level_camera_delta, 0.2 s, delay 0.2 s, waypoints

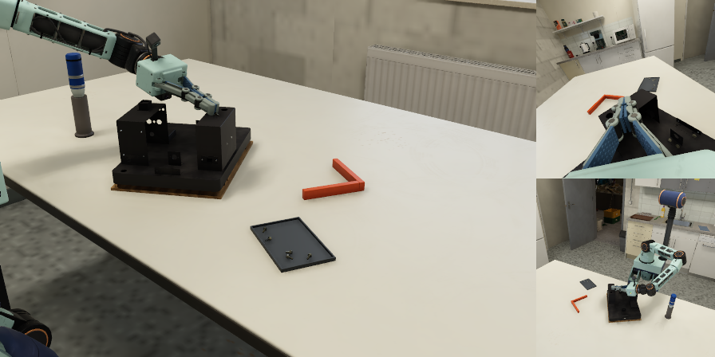R -122 361 1135, 73 27 -62, -65 0 -76, 0. Base. Camera 514, 0 42 91, 100 0 0

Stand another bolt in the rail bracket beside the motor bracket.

R502500498 B500500500
